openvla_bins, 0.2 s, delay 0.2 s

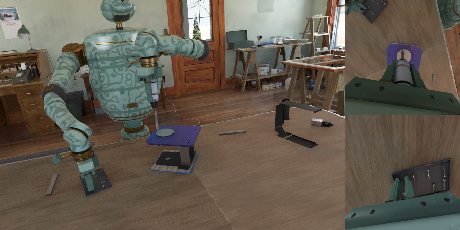R -299 259 885, 9 93 34, -45 -27 85, 12. L -76 -71 950, 9 94 34, 41 -35 84, 36. Base. Camera 537, -9 -94 -34

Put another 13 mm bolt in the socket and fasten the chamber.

125 127 125 128 128 128 33 128 128 128 128 128 128 61 128 128 128
